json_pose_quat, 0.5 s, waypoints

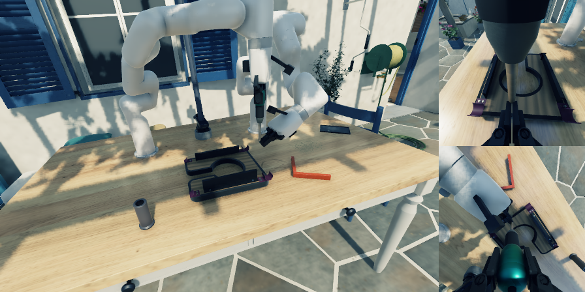R 445 141 317, 1 1 -100, 77 -64 0, 36. L 445 170 135, 0 -85 -53, -100 0 0, 1. Camera 1072 -184 487, -86 22 -46, 29 95 -8
{"right": {"position": [0.445, 0.141, 0.317], "rotation": [0.003, -0.905, -0.424, -0.004], "gripper": 0.036}, "left": {"position": [0.445, 0.170, 0.135], "rotation": [0.343, 0.618, -0.617, 0.345], "gripper": 0.001}}

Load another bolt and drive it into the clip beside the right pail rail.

{"right": {"position": [0.444, 0.142, 0.316], "rotation": [0.002, -0.973, -0.230, -0.003], "gripper": 0.000}, "left": {"position": [0.445, 0.169, 0.136], "rotation": [0.344, 0.617, -0.617, 0.346], "gripper": 0.000}}
